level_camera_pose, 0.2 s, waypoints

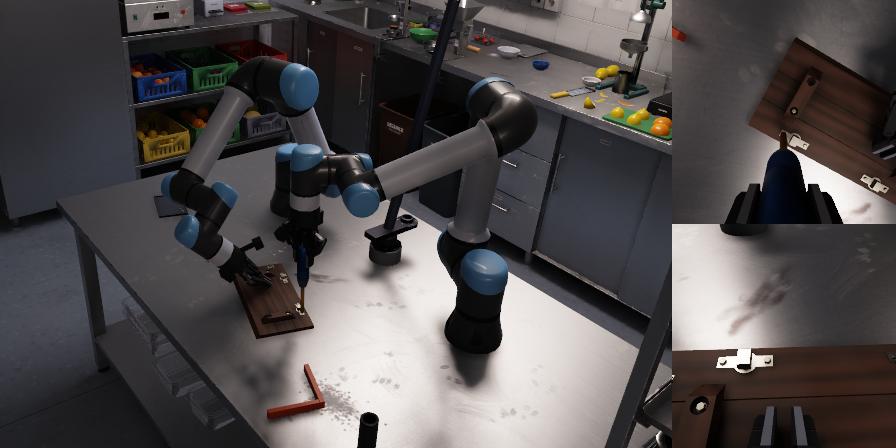R -145 1097 1574, 69 69 23, 31 0 -95, 10. L -33 937 1463, 0 100 0, -76 0 65, 32. Camera 1892, 3 50 87, 100 -5 0
R464774643569569523531500405010 L492734616500600500424500565032

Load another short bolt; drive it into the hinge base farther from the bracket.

R464775643568569523531500405010 L492735616500600500424500565023
